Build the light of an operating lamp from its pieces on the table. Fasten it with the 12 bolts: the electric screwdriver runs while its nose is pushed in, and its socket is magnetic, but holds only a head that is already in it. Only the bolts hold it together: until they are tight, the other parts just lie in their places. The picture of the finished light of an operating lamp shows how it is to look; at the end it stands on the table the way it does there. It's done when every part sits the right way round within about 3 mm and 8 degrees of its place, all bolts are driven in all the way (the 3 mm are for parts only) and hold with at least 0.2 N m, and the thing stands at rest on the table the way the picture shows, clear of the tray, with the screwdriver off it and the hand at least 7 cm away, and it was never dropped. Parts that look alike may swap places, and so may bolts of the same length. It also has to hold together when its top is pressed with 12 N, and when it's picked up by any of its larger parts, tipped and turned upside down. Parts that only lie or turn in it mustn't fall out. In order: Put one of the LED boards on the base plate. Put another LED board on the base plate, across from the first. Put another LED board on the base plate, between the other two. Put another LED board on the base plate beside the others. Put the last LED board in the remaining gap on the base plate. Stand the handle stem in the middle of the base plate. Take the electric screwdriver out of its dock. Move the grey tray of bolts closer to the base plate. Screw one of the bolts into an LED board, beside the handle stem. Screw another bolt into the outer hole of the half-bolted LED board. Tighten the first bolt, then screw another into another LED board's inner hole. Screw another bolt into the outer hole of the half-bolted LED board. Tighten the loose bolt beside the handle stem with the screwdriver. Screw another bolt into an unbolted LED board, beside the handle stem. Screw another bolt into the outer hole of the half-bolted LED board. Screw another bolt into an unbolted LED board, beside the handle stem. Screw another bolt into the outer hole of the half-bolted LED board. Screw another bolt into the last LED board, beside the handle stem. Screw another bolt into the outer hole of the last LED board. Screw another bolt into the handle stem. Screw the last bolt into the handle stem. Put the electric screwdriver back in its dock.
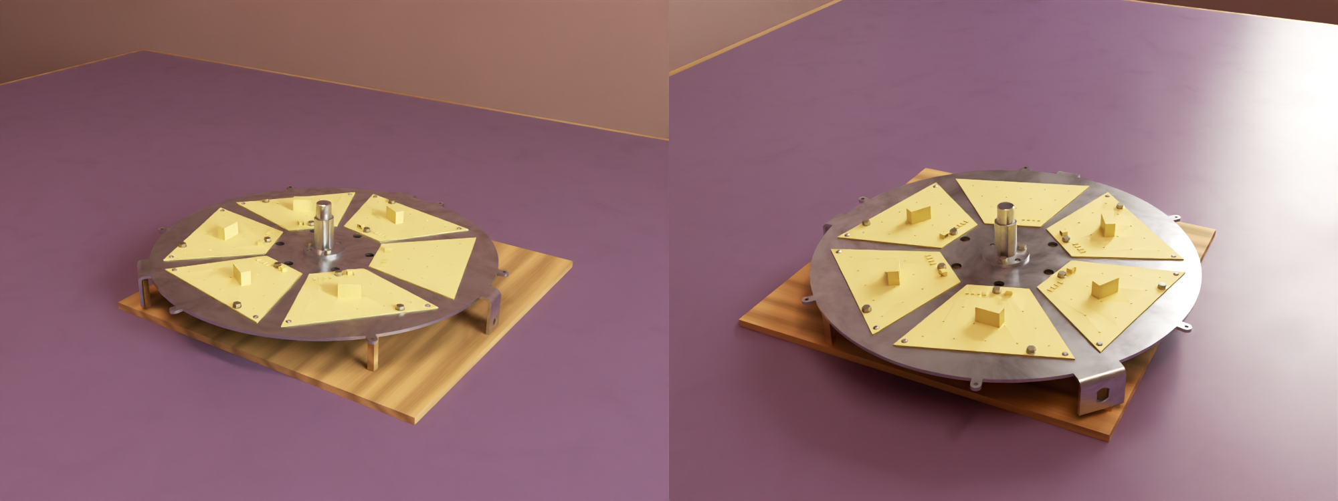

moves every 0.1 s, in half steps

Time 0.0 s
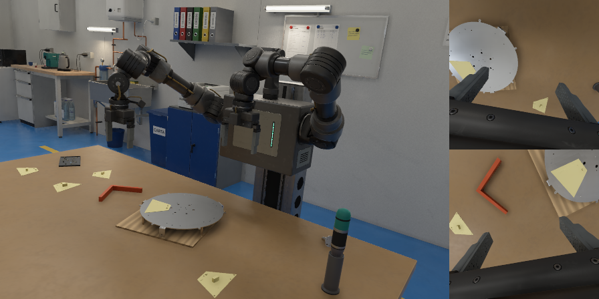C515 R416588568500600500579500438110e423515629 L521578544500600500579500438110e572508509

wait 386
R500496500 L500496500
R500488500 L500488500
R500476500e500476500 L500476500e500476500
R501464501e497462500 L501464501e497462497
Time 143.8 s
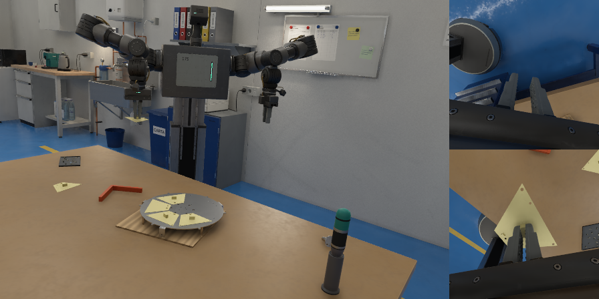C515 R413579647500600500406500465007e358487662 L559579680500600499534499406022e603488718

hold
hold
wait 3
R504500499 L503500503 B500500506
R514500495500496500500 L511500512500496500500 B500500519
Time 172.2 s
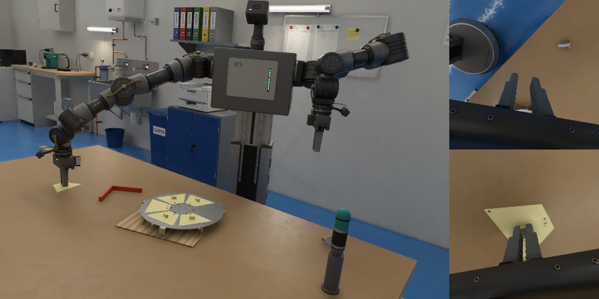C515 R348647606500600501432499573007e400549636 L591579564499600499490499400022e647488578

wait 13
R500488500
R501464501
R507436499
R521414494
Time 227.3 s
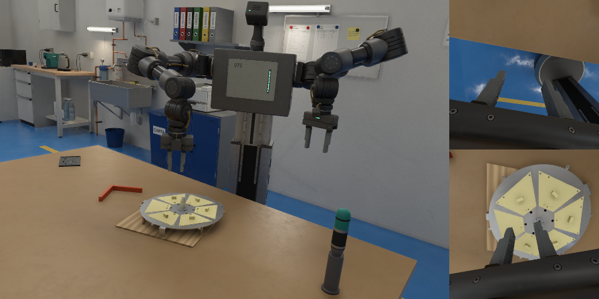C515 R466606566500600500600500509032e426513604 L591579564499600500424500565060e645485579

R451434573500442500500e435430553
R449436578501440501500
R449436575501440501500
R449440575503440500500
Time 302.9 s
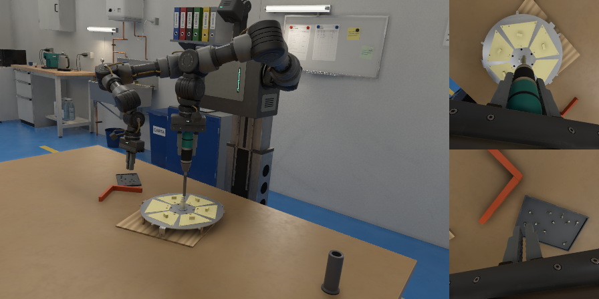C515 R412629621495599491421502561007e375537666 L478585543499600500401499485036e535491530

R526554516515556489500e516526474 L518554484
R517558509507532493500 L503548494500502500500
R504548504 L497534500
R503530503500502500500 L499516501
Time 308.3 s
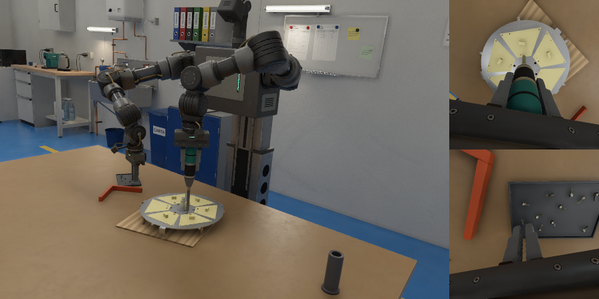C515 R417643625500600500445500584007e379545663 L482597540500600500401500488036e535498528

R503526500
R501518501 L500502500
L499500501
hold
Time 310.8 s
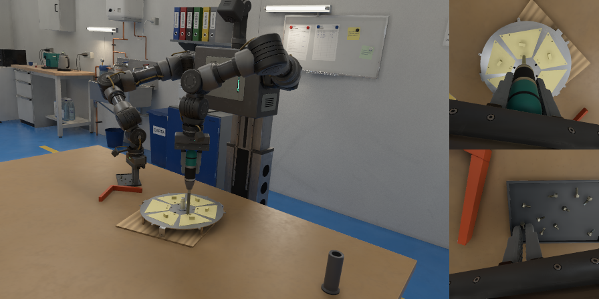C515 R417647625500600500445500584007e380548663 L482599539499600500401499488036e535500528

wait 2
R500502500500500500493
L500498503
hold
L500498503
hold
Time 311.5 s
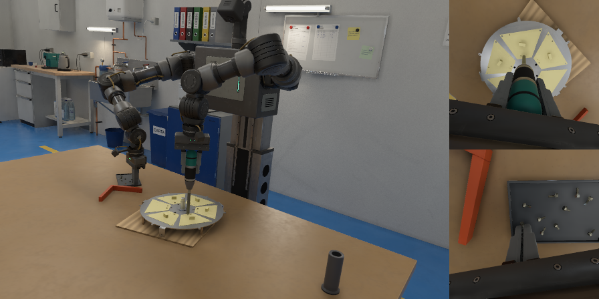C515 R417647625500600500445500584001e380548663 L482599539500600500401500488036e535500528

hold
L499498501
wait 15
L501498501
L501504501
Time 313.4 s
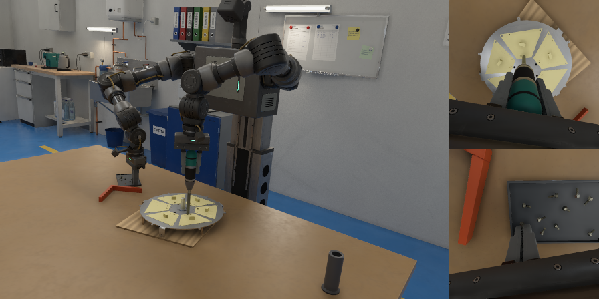C515 R417647625500600500445500584002e380548663 L482600540500600500401500488036e535500528

L501508501
L500510500
L500512500
hold
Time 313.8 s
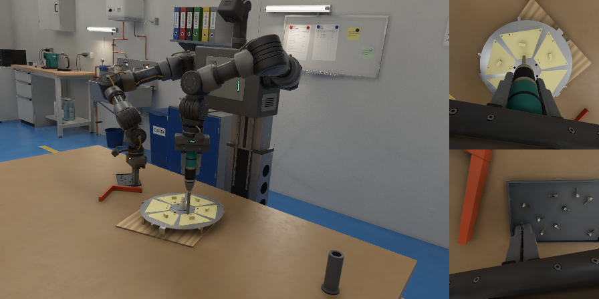C515 R417647625500600500445500584002e380548663 L482600540500600499401500488036e535501528

L500510500
hold
hold
hold
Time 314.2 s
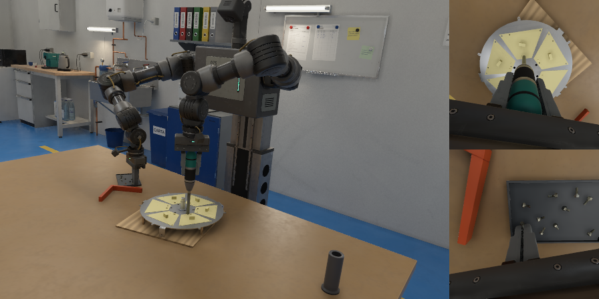C515 R417647625500600500445500584002e380548663 L482601540500600499401500488036e535501528

hold
hold
hold
L500500500
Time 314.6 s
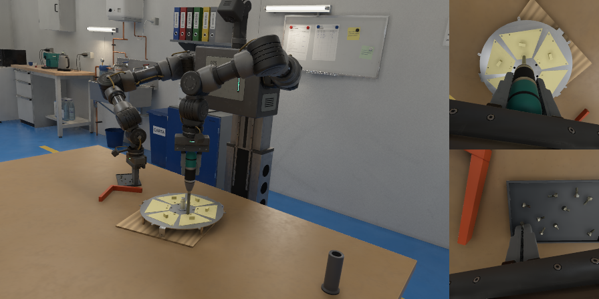C515 R417647625500600500445500584002e380548663 L482601540500600499401500488036e535501528

L500496500
hold
hold
hold
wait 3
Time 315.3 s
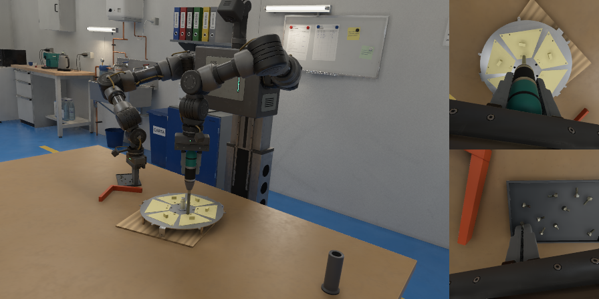C515 R417647625500600500445500584002e380548663 L482600540500600499401500488036e535501528

hold
hold
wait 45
R500500500 L500500500
R500484500 L500492500
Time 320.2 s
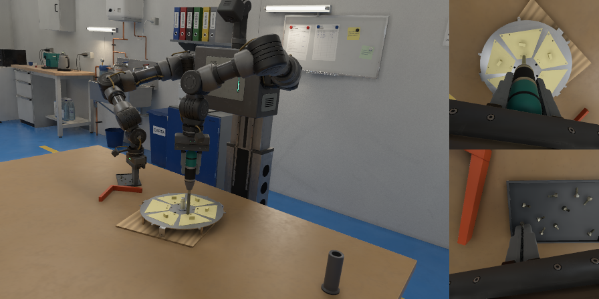C515 R417647625500600500445500584002e380548663 L482600540500600499401500488036e535501528

R500464500 L500482500
R493444496497486503500 L500466500e505472506
R485436492494466505500 L500452503
R474446481488444511500 L496440507
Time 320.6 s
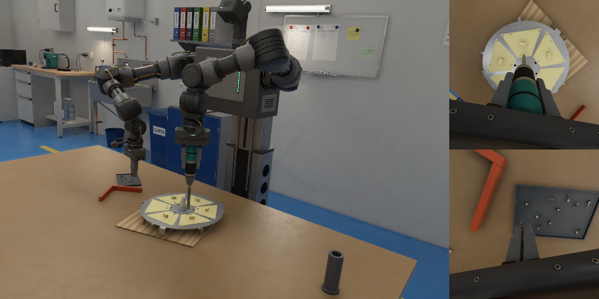C515 R415636624498600497434500575002e377542663 L482594540500600500401500488036e536497529

R468466469483430514500e487464515 L487428512500502500500
R468482451474424516500 L467438529500512500500
R474484434464426517500 L448458546500526500500
R486484420453430517500 L434478562500534500500
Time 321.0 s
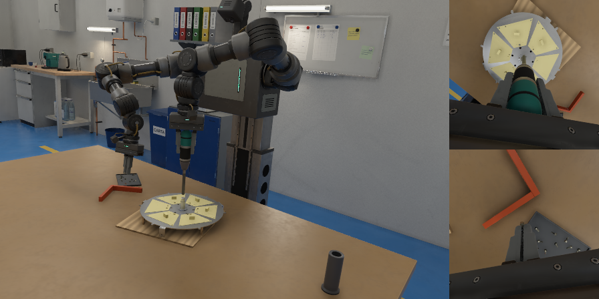C515 R410632613493597477406502534002e375537668 L475584546500600500400500499036e532489532

R501484414446436512500 L429482564500534500500
R518482411439438508500 L429484564500532500500e428484546
R535480412435442501500 L429486564499532501500
R549478421432446495500e507560575 L433486563499532501500
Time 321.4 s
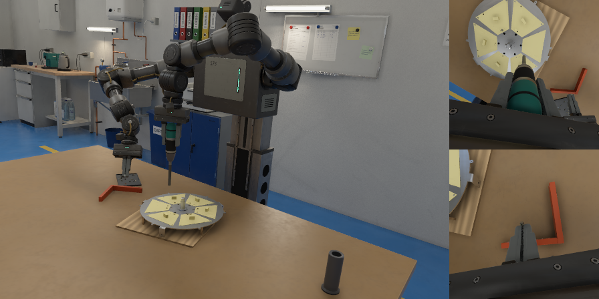C515 R414629596507581441400503492002e373545682 L461581558499600499402500521036e518487541

R559474431428450488500 L431486564501532501500
R567474446427452483500 L433486563501532501500
R573474461427454478500 L433488563500532500500
R576476464434460477500 L436486560500530500500
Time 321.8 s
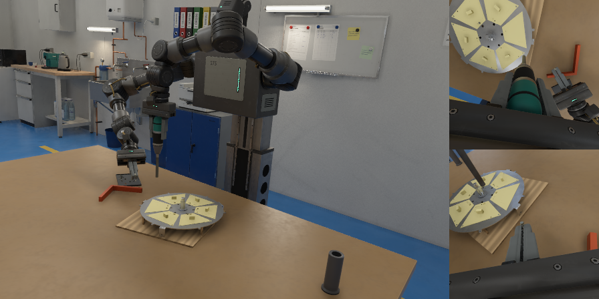C515 R427624586537545419409503459002e377557690 L448579571500600500409500542036e505486551

R576482461444464478500 L440488556500528500500
R562494458464476485500e531552454 L452490542500522503500
R541502462 L465492530500516503500
R521504475 L481494515
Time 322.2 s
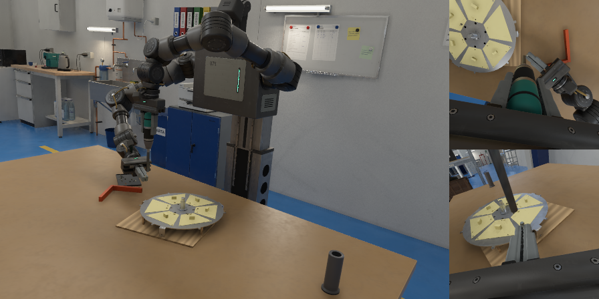C515 R438623578552523418415500447002e383567684 L439578579499600500416499554036e496486561

R509502489 L493494507500504500500
hold
hold
hold
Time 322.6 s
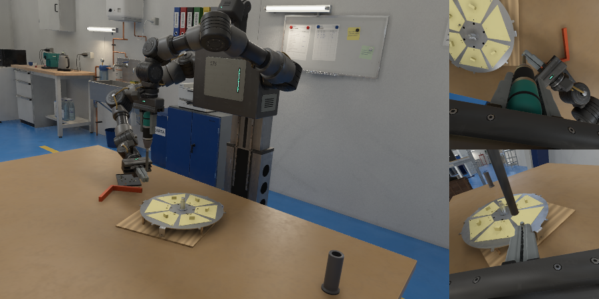C515 R438624578552524418415500447002e384568682 L439577579499600500417499555036e495486562

hold
hold
hold
hold
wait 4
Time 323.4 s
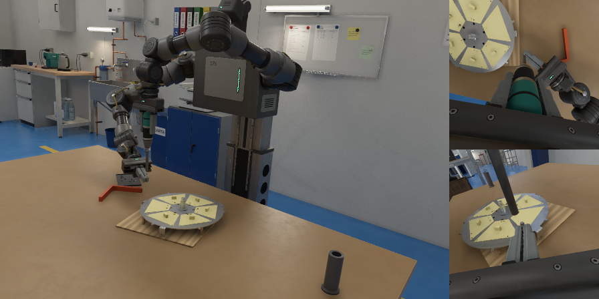C515 R438624578552524418415501447002e384568682 L439577579499600500417499555036e496486562

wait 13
R501498501 L501498501500498500500
R501490504 L500498500500488500500
R501480507 L500498500500476500500
R501478507 L500496500500462500500e499502499
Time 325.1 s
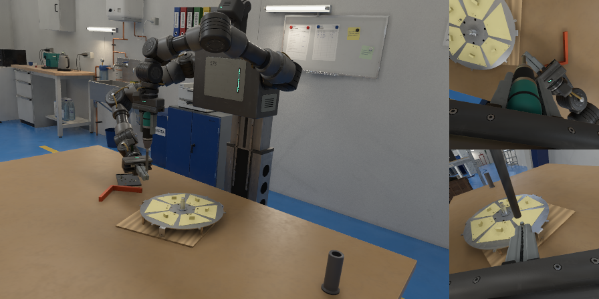C515 R438621579551524418415500447002e383567683 L439578579499600500411499546036e495486562

R503480503 L501496501500454500500
R501484501 L501496501500454500500
R501488499 L501498499500464500500
R500492500 L501498499500494500500
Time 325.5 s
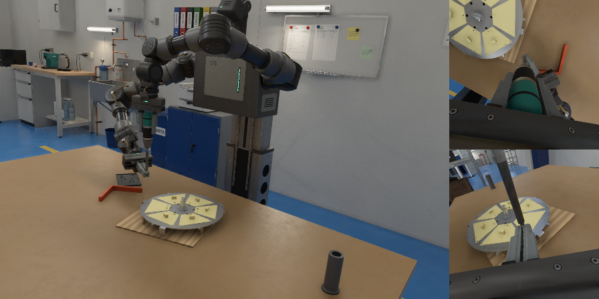C515 R438619579552524418415501447002e382565684 L439577579499600500402499522036e495488561

L500498500500528500500
R500496500 L500496503500552500500
L501498501500562500500
L501498501500566500500
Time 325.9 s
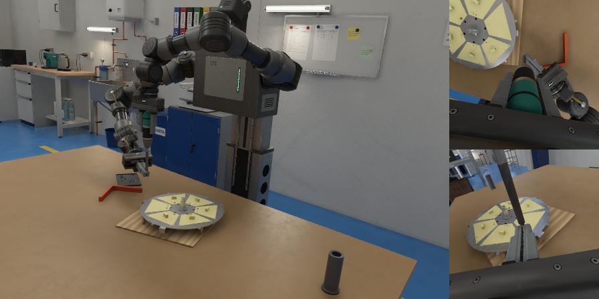C515 R438618579552524418415501447002e382565684 L439577579499600500415499552036e495486562

L500498500500568500500e501480513
R501496501 L500498500500564500500
L501500501500562500500
R500496503 L501498501500560500500
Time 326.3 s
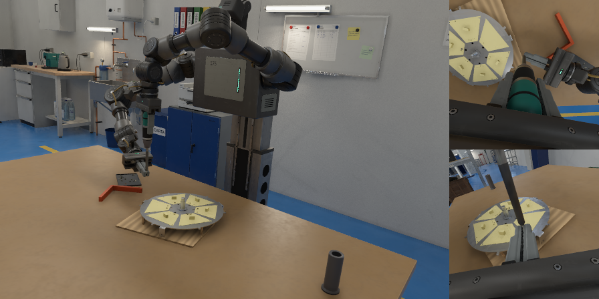C515 R438618579551524418415501447002e381565684 L439577579499600500444499583036e495483564

R499496499 L500500500500552500500
L500498500500514500500
R501498499 L501498501500472500500
L501498501500442500500
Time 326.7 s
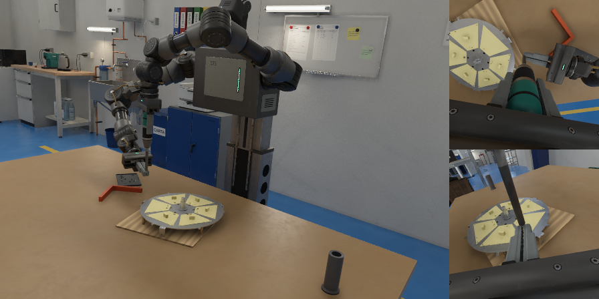C515 R438618579552524418415500447002e381565684 L438577579499600500451500587036e495482564

L503498500501432499500
R501498501 L503498500500430500500
L503498500500428500500e500512492
R500498500 L501500501500428500500
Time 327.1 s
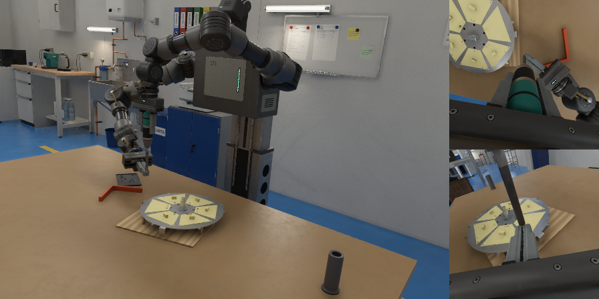C515 R438618579552524418415500447001e381565684 L439577579499600500414499550036e495485562

L501500501500428500500
L501500501500428500500
L500498500503428500500
L501498499501428499500
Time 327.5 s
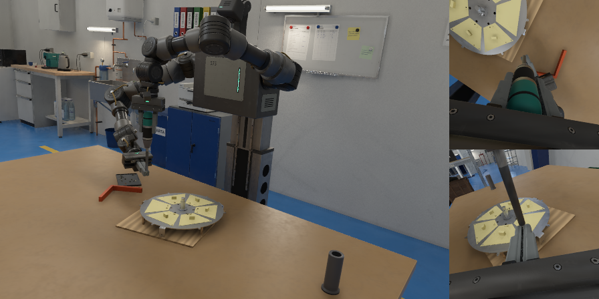C515 R438618579552524418415500447001e381564684 L439577579499600499400499510036e495488560

L501498501500428500500e500502500
L501500501500428500500e500494503
L501498501500432500500
L501498501500456500500
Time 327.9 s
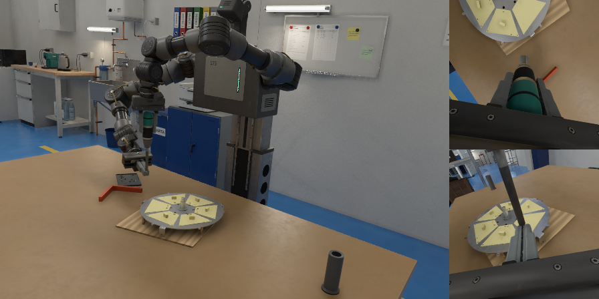C515 R438618579552524418415500447001e381564684 L438577579499600499409499458036e495489560

hold
hold
hold
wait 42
R501500501500500500515
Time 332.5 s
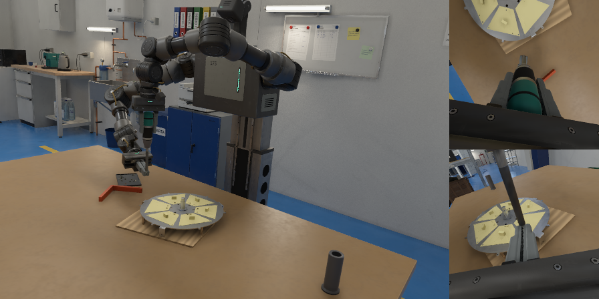C515 R438618579552524418415500447002e381564684 L439577579499600499411499455036e495490560

R501500501500500500507
hold
hold
hold
R494496511 L507494496
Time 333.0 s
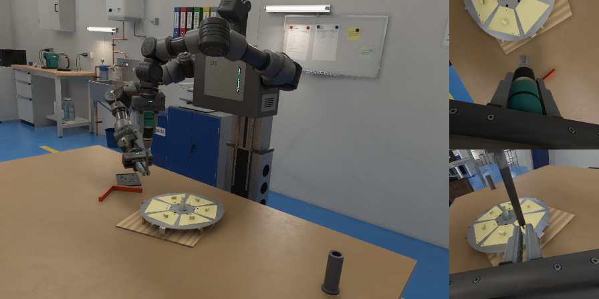C515 R438618579552524418415501447007e381564684 L439578579500600499411499455036e495490560

R484492526 L517490486
R468494541510506505500 L536492469500504500500
R453502549522514512500 L557500452500510500500
R443512548539522518500 L573506437500514500500e563492438
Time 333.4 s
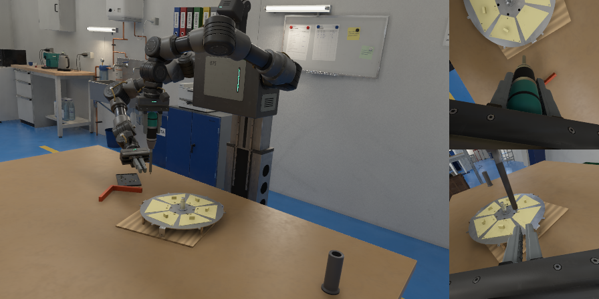C515 R434617584549528417414501449007e378560691 L443577575499600499410499457036e501489554

R438522542553528522500 L580508430501514499500
R438524545560532523500 L580508428501514499500
R439526555563536523500 L582510429500514500500
R443524570564538519500e480430470 L581510432500514500500e578496449
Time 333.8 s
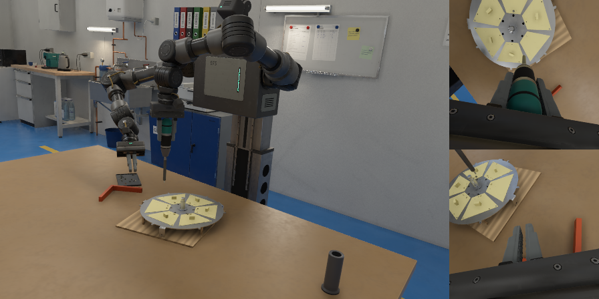C515 R420622595524565428404503471007e373547693 L460579560499600500406499467036e515488541

R446524583565540516500 L580508433500512500500
R453522593565542511500 L580508433499512499500
R461524602563544506500 L581510432499514499500
R477522604559546499500e501454428 L580510433500514500500
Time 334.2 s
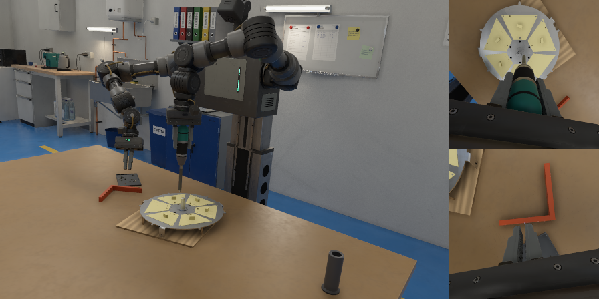C515 R411626613502591458400502499007e371536685 L476582547500600499403499476036e531489533

R487522609557550496500 L581508432501514499500e584500470
R502522602551556493500 L580508433500512500500
R515522590544560492500 L576510435499512499500
R519542570533552491500 L562536450499510499500
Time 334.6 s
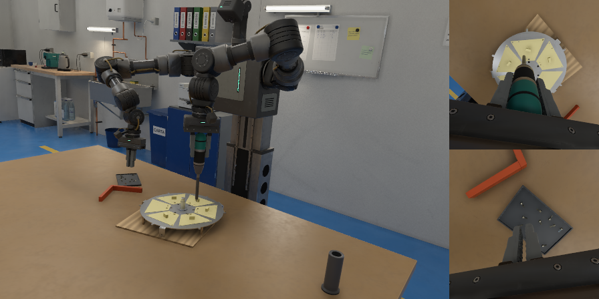C515 R411630632497599490406501535007e372531675 L491584533500600499401500484036e547490527

R515560546521536494500 L542558463500508500500
R508562523511520495500 L519564482
R504548510506508497500 L504550493e496530493
R501526501 L500526500
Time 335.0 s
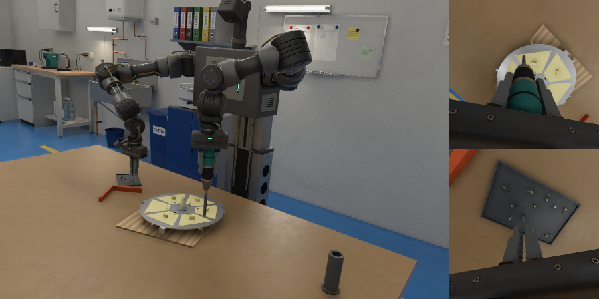C515 R412640638500600500414499551007e374538673 L497595528500600500401500488036e551497524

R503510503
hold
hold
hold
